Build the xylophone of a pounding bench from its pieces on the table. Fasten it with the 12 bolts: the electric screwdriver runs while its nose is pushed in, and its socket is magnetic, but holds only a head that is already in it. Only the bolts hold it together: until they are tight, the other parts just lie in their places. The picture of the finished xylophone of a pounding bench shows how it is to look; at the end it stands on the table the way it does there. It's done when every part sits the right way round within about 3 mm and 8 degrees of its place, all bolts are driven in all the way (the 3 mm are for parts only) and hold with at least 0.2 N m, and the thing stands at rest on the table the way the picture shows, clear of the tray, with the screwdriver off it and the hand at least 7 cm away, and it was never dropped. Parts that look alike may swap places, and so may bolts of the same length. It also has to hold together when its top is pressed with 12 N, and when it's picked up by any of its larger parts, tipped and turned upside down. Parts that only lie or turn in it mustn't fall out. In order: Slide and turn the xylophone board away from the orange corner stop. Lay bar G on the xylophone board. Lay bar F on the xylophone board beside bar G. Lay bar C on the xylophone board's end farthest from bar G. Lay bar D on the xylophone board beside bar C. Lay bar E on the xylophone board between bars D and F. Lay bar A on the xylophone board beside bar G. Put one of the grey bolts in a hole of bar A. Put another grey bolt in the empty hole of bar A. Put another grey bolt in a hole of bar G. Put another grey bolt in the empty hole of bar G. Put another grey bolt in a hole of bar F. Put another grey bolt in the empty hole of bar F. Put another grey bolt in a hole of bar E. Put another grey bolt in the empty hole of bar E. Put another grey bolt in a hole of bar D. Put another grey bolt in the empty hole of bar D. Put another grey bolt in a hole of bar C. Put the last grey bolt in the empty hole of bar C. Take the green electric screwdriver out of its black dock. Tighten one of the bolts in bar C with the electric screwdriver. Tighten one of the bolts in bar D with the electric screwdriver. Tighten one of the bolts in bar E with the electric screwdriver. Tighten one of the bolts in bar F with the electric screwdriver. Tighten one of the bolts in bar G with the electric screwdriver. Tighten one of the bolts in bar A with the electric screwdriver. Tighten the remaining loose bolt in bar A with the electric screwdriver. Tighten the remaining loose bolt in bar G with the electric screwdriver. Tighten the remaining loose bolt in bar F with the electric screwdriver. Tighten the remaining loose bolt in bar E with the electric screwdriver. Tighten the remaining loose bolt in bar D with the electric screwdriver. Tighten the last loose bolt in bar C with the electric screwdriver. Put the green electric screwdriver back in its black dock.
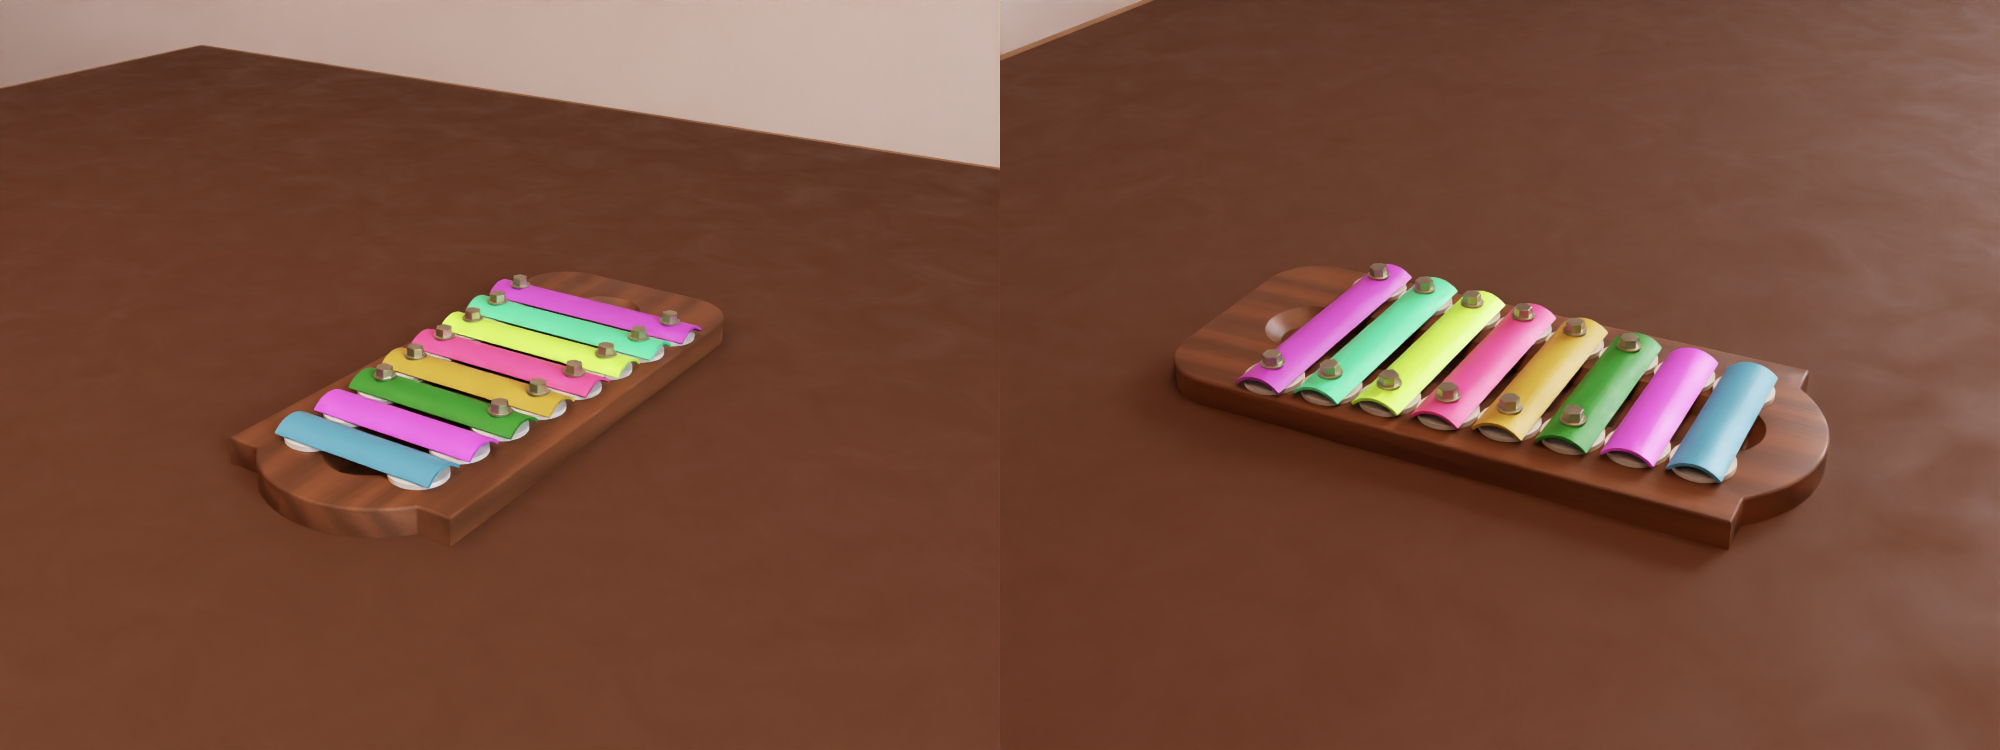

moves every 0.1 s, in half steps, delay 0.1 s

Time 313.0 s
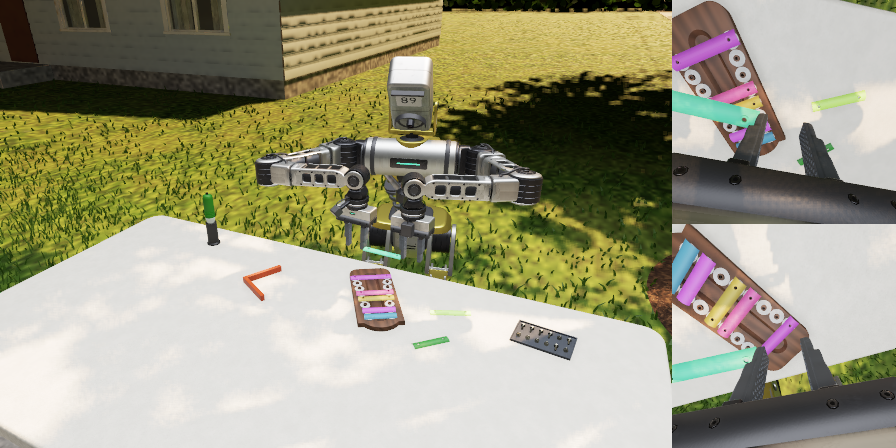C526 R510680575498600501411498546038e447630607 L550679555502600498589498454039e621625551

R485544489497464495500 L486548549503466505500
R487544489497464497500 L482548550503466503500
R491546488497464497500 L481548548501466504500
R493546487499464496500 L479546549501466506500
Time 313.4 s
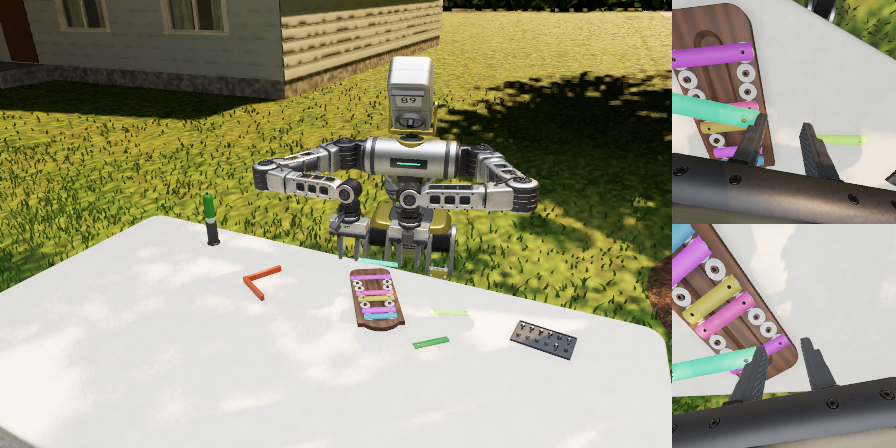C526 R505690573498600500402498521038e444635610 L549690564502600499598498479039e618631551

R495542489499466496500 L477542547501466506500
R498538492499470496500 L479538540501470506500
R500534494499476496500 L481532532500478506500
R505534497499486496500 L486532518499488504500
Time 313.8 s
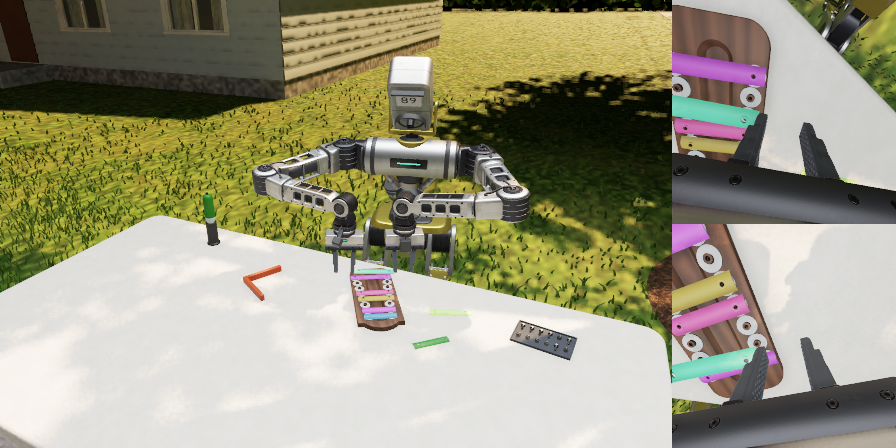C526 R502699571498600500400498498039e444638611 L547700573502600500600498503039e614637551

R508532498499494496500 L487530507501494504500
R508526500e502506500 L488522501
R508518500 L489512499
hold
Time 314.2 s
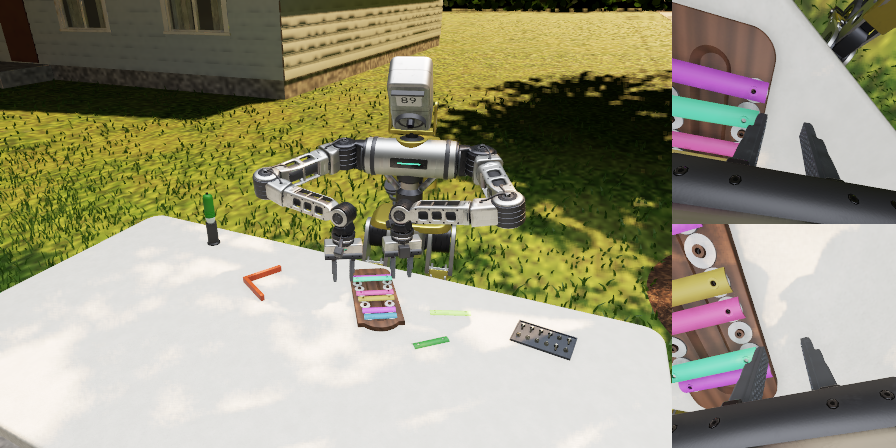C526 R502705571498600500400498493039e444640611 L546705575502600500600498507039e613639551

R511502501
L491498498
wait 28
R509502502499500496500 L489498499499502504500
R509508504497500495500 L491502496
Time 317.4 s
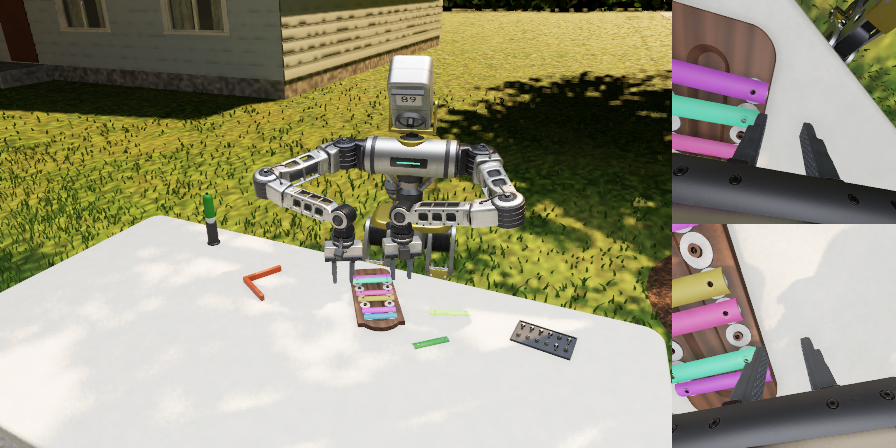C526 R502706571498600500400498493039e444640611 L546706575502600500600498507039e613640551

R512510505497502495500 L491504496497504503500
R512508505 L491504496
R512506505499502494500 L489504497497502503500
R512506505 L489504499
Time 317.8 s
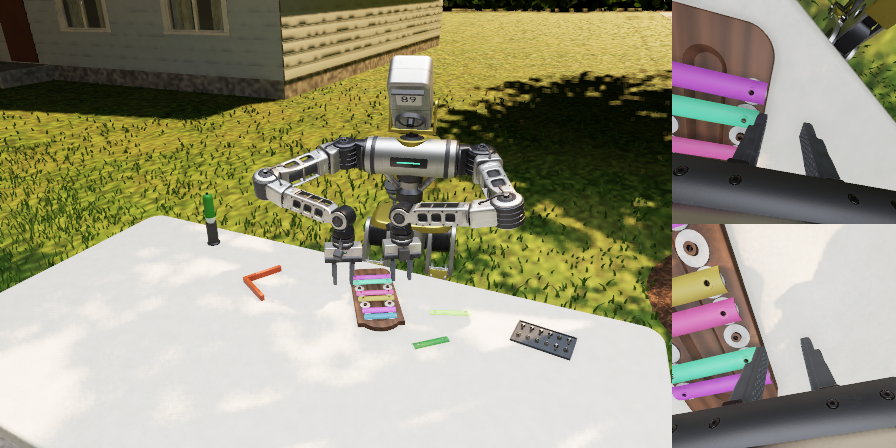C526 R502708571499600498400499495038e444641613 L547707574502600499600498505039e612640551

L489502499499502504500
R511502503
hold
hold
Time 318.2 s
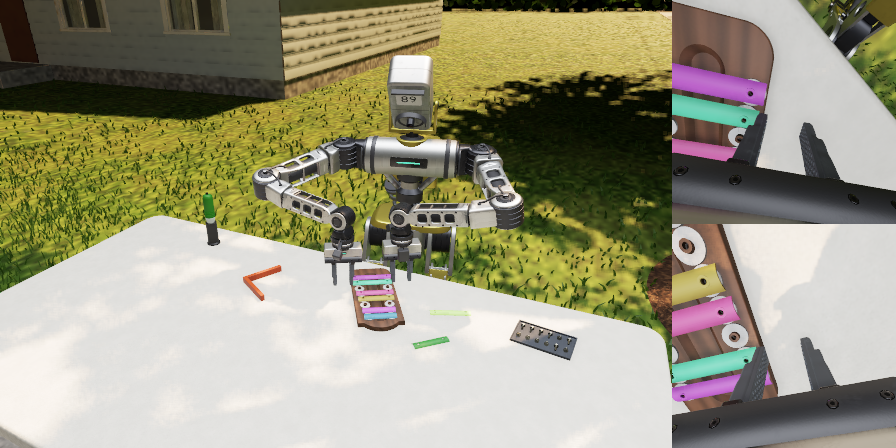C526 R502708572500600497400500496038e444641613 L546708574503600498600498504039e612640551

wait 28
L491500498
R509500502 L493500498
L496500499
R507500502 L498500499499500502500
R504500501 L498500499
R500500502 L500498500
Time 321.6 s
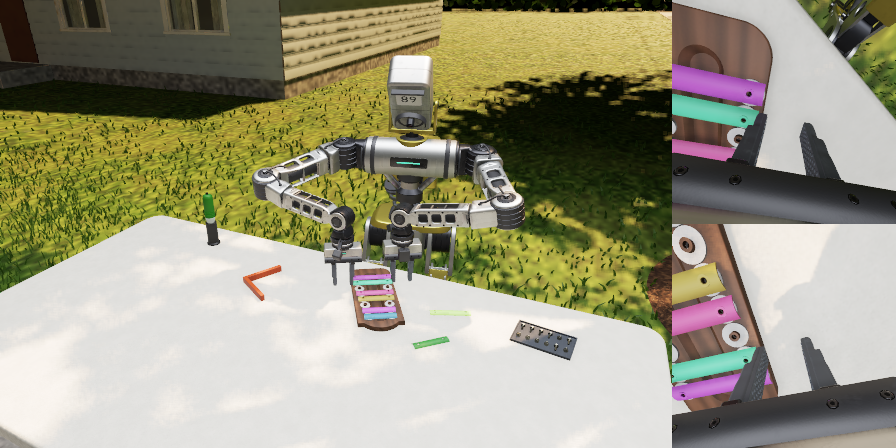C526 R502708572501600497400500495039e443641613 L547708574502600498600498504040e613640551

R499500502 L502498500
R496500501 L504500499
R496502499 L504500499
R496502499 L504500501
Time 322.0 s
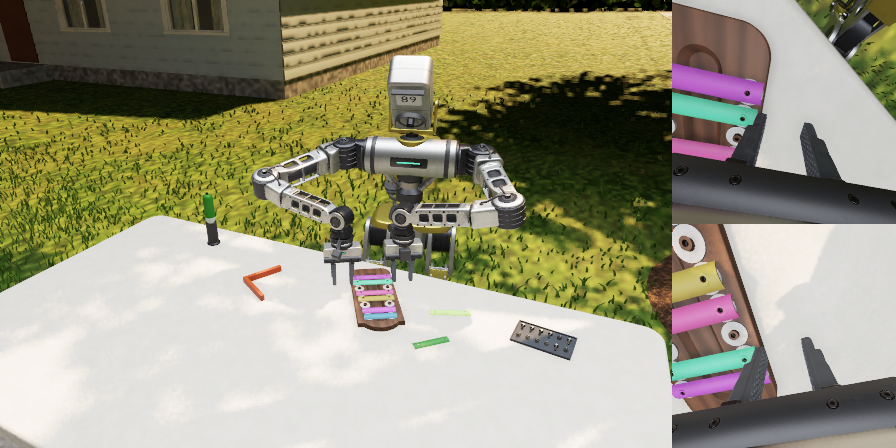C526 R502708572501600497400501495040e443641614 L548708574501600498600499504040e614640551

hold
hold
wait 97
R500498500 L500498500
R500488500 L500488500
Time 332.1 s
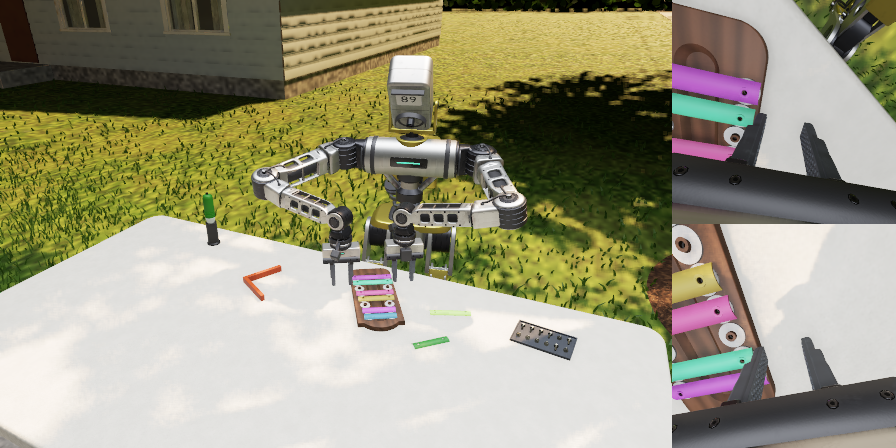C526 R501708572502600498400501495040e443641615 L548708574501600498600499504040e614640551

R500478498 L500478500
R503468497 L503470497
R513466493 L514468490
R534480481500502500500 L535480477500502500500
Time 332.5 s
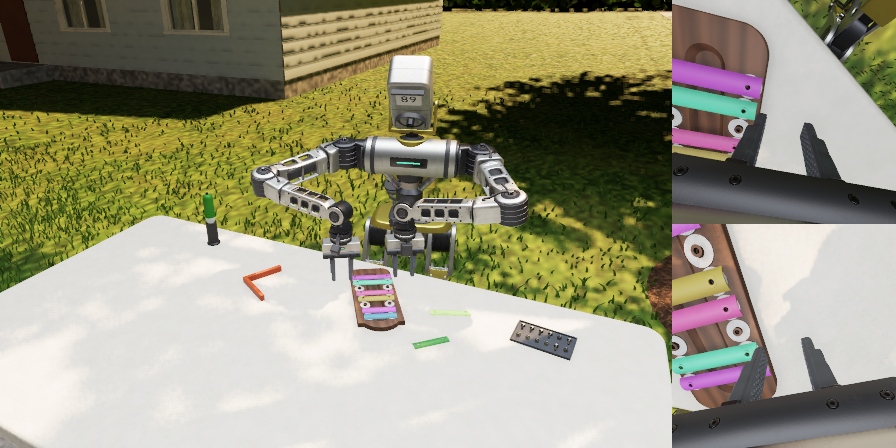C526 R502702571502600497400502495040e443639613 L549701573501600497600499504040e616637551

R555496465500504500500 L556496461502504500500
R573504455500506500500 L575502446502504501500e590486512
R582506450500506502500e570506425 L584502440500506502500
R588506447502504501500 L585502437500506500500e596492529
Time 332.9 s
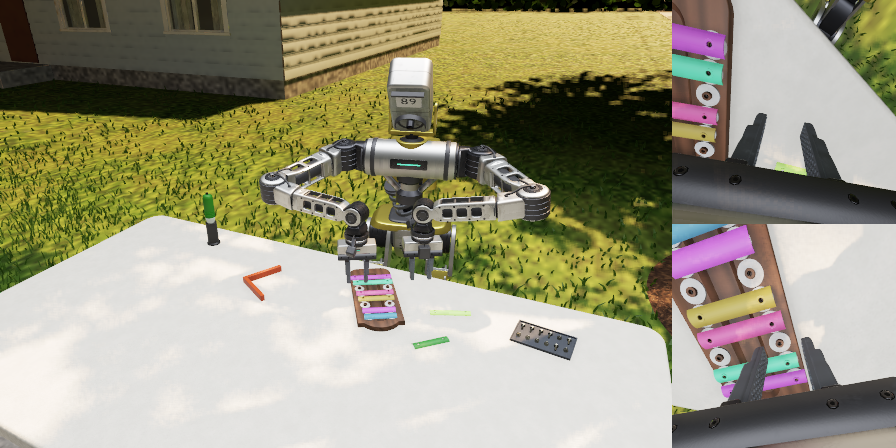C526 R517702562501600498400501499040e455641599 L564701563500600498600500501040e635633554

R591506444500504500500 L583506438502506500500
R590512446500506500500 L584512440502504500500
R587506445500506500500 L584508440500504500500
R588506447500506500500 L582508440500506500500
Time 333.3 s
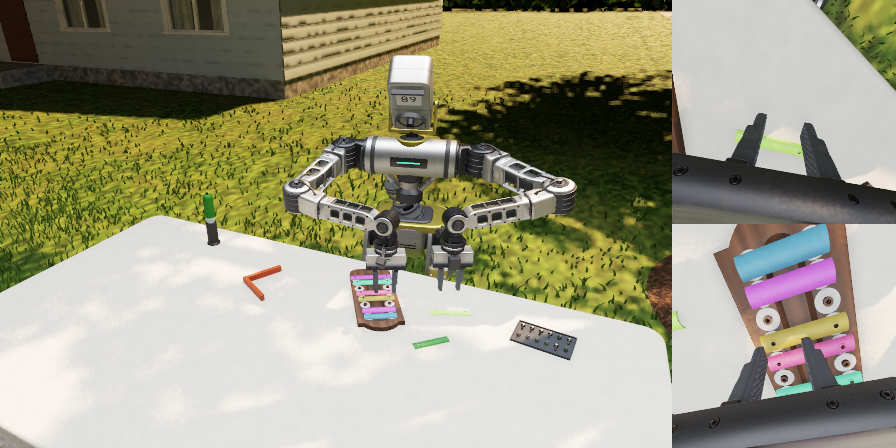C526 R537704550500600499400500503040e475642586 L583703549500600499600500497040e653633562

R584506448500504500500 L577508439502506500500
R569506456500504500500 L567508448500504500500
R551508466 L554510460500504500500
R528518481 L533518475
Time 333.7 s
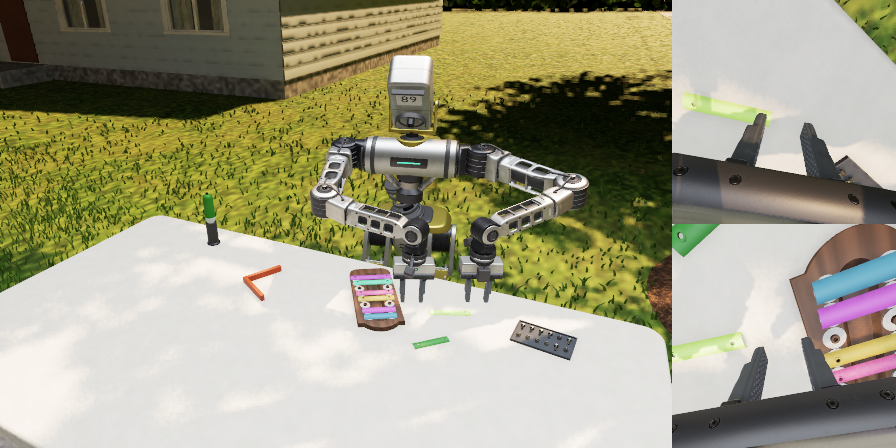C526 R553705540500600500400500506040e493643580 L598705538499600500600501493040e662634568

R510524491 L514524490
R501522498 L505522497
R502514500 L501516498
hold
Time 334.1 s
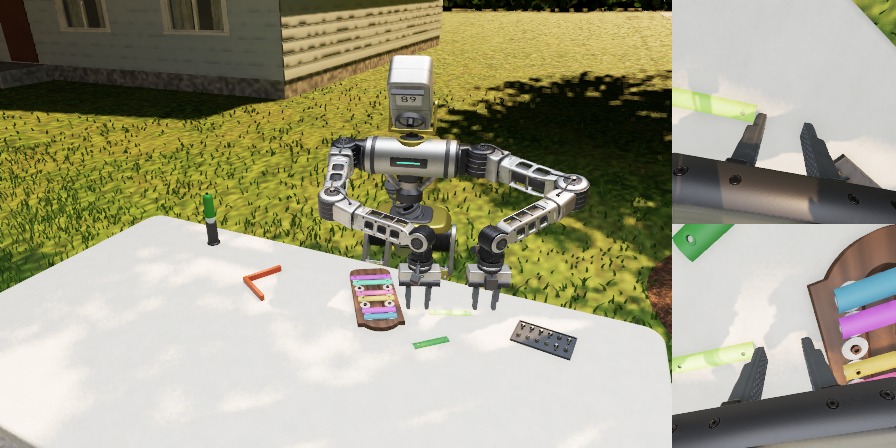C526 R554709539500600499400500506040e495645580 L600709536500600500600500493040e662635569

R500502500500502500500
hold
hold
hold
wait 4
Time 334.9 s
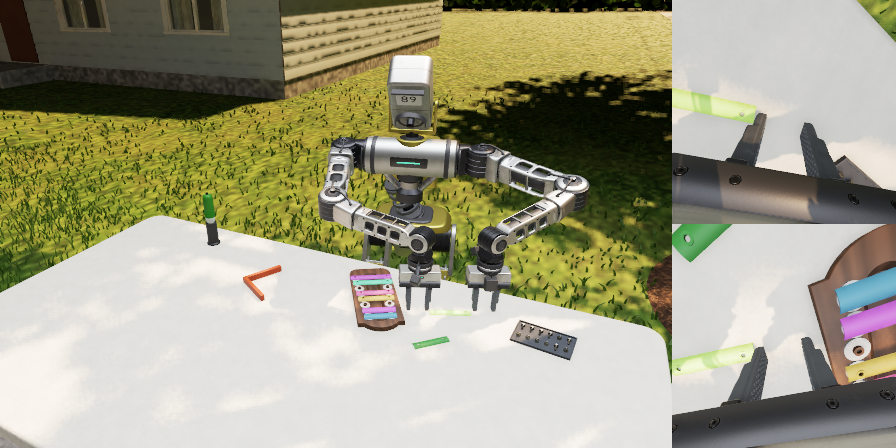C526 R554709539500600499400500507040e495645580 L600709536500600500600500493040e662635569

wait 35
R500504500 L500504500
R500510500 L500510500
R500512500 L500514500
R500512500 L500514498
R502508500 L498510499
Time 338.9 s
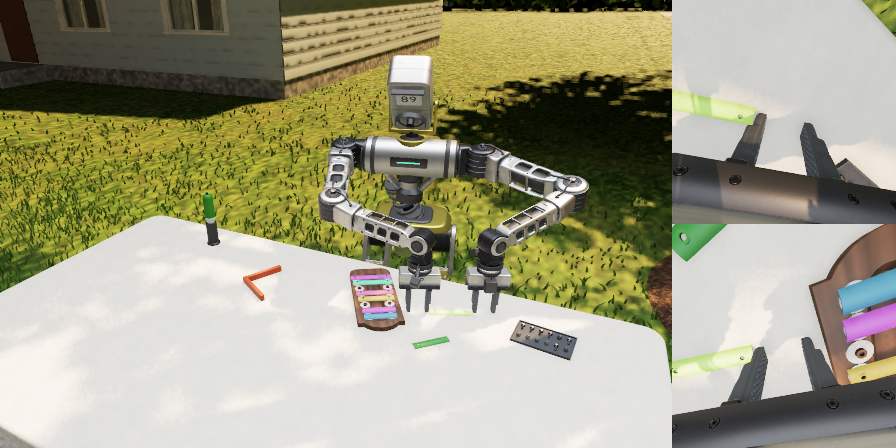C526 R554711539500600499400500507040e496647580 L600712536500600500600500493040e661636568

R504504499 L496504499
R508500498 L494500500e497494495
R510500498e508498498 L491498498
R510498499 L491498498
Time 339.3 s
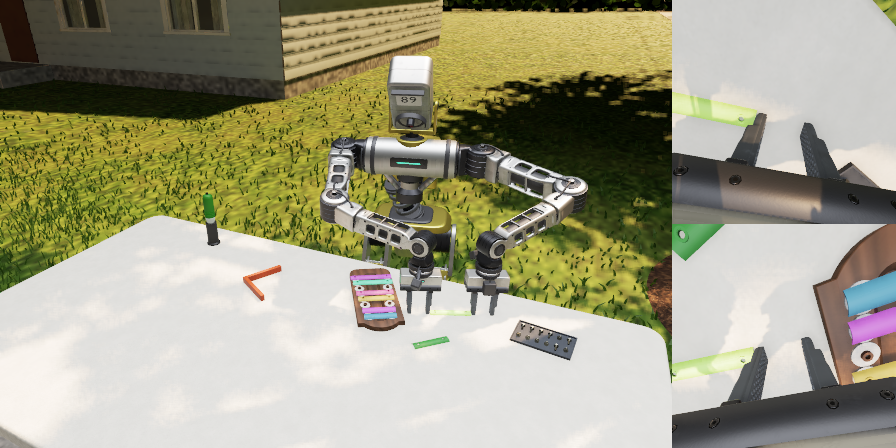C526 R555713539500600500400500507040e497647580 L599713536500600500600500493040e660636567

R510498499 L492498500
R513502501 L490500501
hold
hold
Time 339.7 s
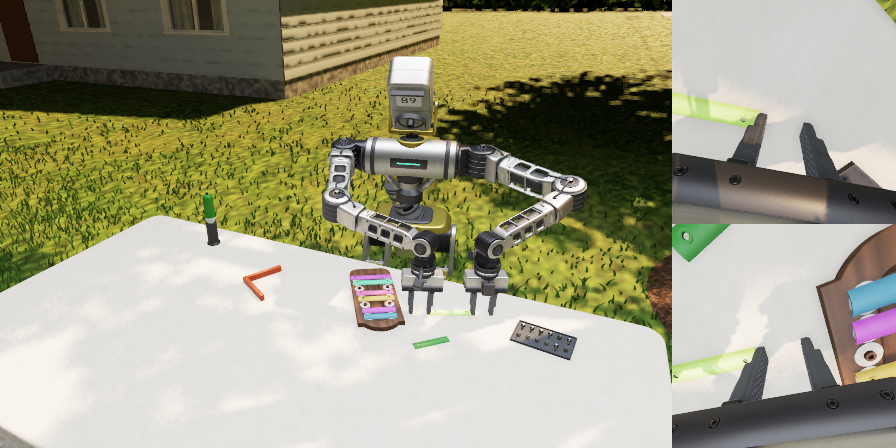C526 R556712538498600500400498507039e499646580 L599712536501600500600499493039e659635567

L490498502499502504500
hold
hold
hold
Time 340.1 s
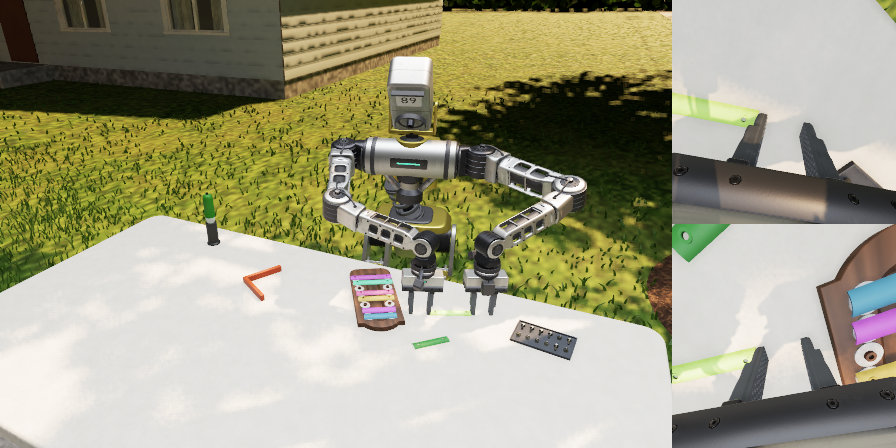C526 R556712539498600500400498507039e499646580 L599712536501600500600499493039e660635567

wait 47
R511496501 L490496501
R511486503 L488486501
R511472503 L488472501
R509458504 L486458503
R500454508499498496500 L481454507
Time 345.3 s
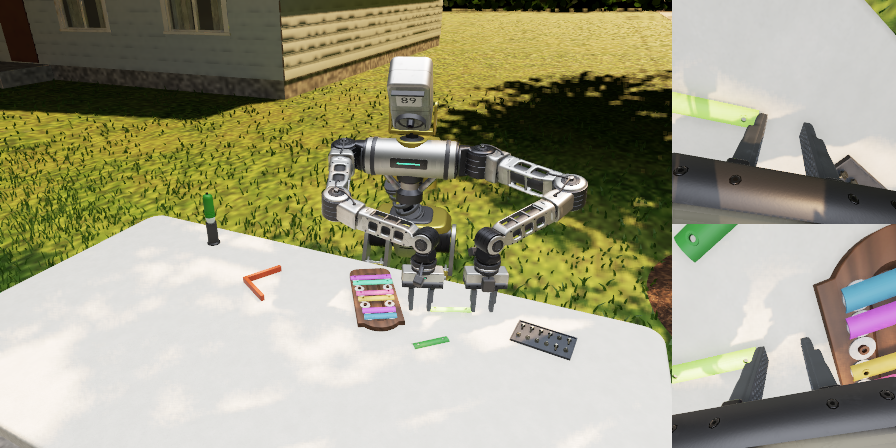C526 R555707539498600499400498507039e497644580 L598707536501600500600499493039e660633567

R482470519499496496500 L465470517501498504500
R463486526 L447488528
R446496532501496496500 L431498538500496502500
R437498537501494496500 L422498542499496502500
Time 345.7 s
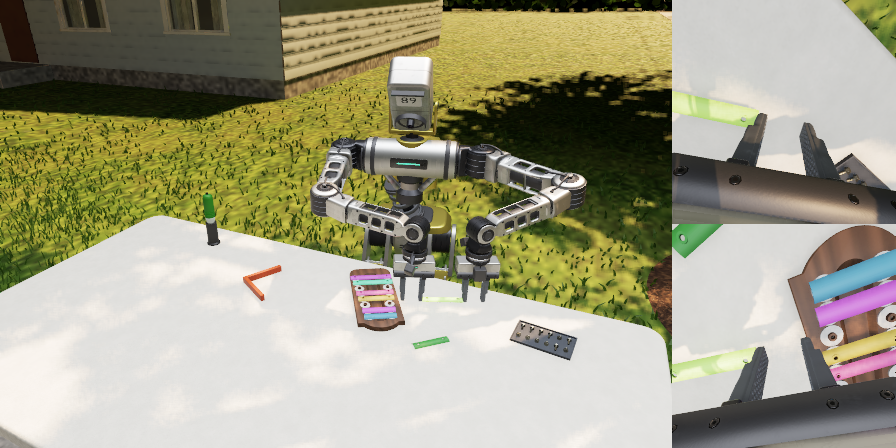C526 R546703544498600499400498505039e486642582 L589703541501600500600499495039e656633564

R433498538501494496500 L416496542499496504500
R435498537501494498500 L414492542501496504500
R436496539501494498500 L412490545501496504500
R436494539501494498500 L413492547499496504500
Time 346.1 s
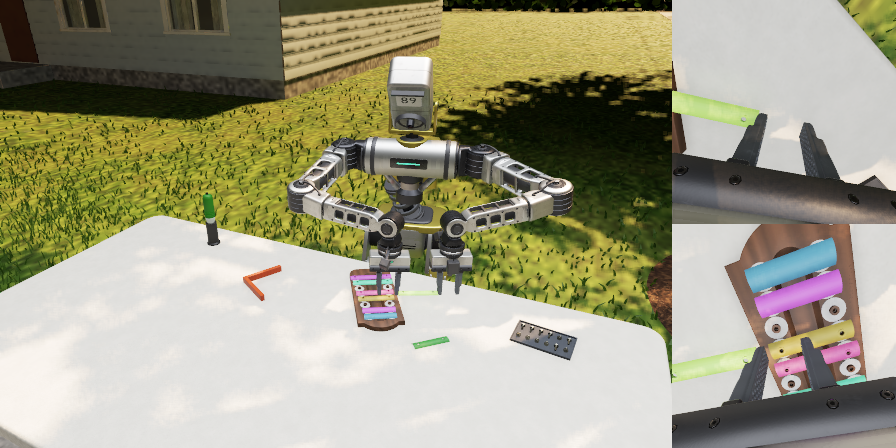C526 R530703552498600499400498502038e469641589 L573702551501600500600499498039e643634557

R434494539501494496500 L415494546499494504500e425500473
R434494539501492496500 L417494546
R434494539 L414492544499496504500
R439494536501494498500 L416492544499494504500
